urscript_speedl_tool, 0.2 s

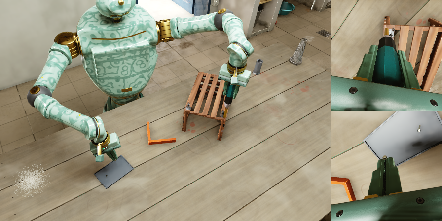R -212 947 642, 23 97 6, -93 24 -29, 2. L 269 736 811, 1 100 0, -88 0 48, 29. Base. Camera 1038, 0 72 70, 100 -1 0

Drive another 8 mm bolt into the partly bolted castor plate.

speedl(in_tool([-0.056, -0.076, -0.062, 0.37, 0.08, -1.52]), a=5) # right
rq_move(255) # right
speedl(in_tool([0.000, 0.000, 0.000, 0.00, 0.00, 0.00]), a=5) # left
rq_move(255) # left
set_base([0.000, 0.000, 0.00])
